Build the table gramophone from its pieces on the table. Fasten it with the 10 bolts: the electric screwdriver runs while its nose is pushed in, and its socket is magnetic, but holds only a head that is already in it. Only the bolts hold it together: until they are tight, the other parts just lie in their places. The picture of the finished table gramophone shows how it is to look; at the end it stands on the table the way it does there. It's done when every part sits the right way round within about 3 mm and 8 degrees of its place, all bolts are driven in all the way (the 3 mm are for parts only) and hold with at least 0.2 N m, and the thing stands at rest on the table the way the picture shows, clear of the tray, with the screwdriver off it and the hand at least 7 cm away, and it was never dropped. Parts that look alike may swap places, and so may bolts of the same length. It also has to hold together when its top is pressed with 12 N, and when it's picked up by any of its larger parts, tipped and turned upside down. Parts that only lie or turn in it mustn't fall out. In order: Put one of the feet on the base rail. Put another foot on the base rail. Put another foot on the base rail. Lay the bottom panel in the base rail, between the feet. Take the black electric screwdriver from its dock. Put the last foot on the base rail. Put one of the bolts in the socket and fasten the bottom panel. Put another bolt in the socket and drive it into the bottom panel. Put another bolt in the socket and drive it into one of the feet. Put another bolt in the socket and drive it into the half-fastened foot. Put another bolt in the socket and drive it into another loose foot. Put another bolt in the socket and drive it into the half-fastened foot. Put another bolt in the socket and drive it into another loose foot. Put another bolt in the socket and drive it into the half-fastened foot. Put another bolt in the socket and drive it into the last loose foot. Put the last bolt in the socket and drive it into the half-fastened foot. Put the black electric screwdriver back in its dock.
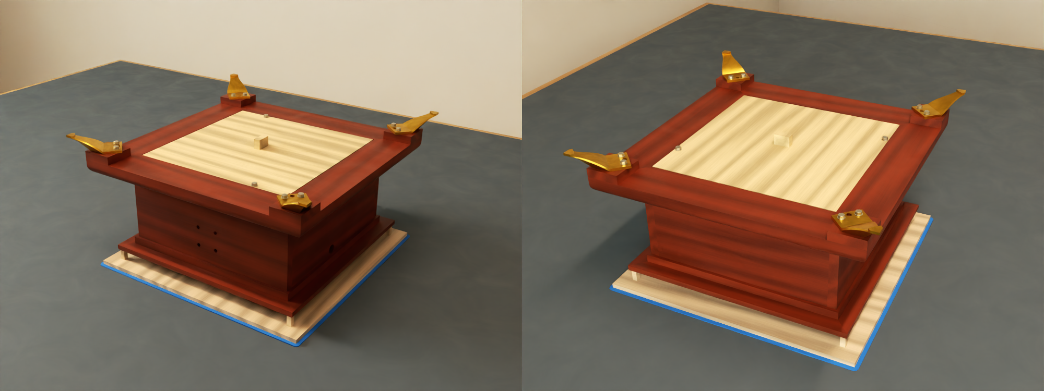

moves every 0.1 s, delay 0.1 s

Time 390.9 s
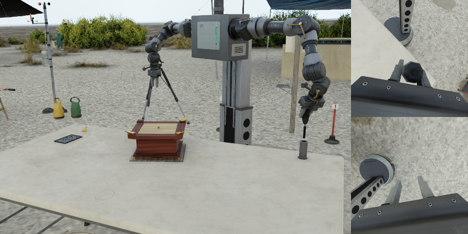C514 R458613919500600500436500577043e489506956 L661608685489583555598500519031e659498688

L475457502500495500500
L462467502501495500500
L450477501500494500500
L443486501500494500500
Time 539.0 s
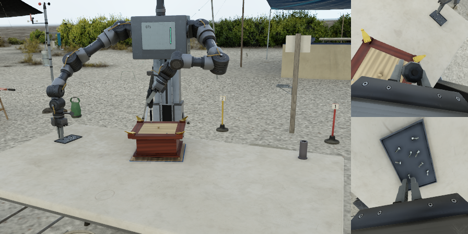C514 R317665773500600500579500439009e334552814 L457602738442581494491501600031e558550738

hold
hold
hold
hold
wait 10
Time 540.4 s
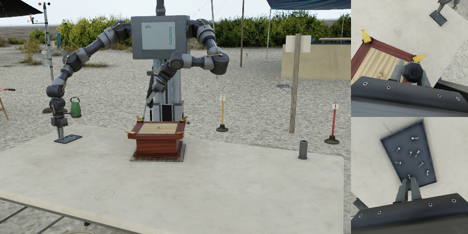C514 R317665773500600500579500439009e334552814 L457602738442581494491501600031e558550738

hold
hold
hold
hold
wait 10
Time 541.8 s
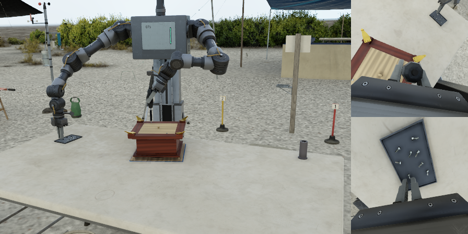C514 R317665773500600500579500439009e334552814 L457602738442581494491501600031e558550738

hold
hold
hold
hold
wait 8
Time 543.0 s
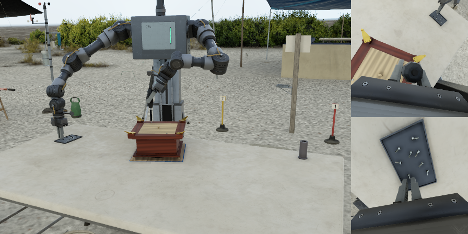C514 R317665773500600500579500439009e334552814 L457602738442581494491501600031e558550738

hold
hold
hold
hold
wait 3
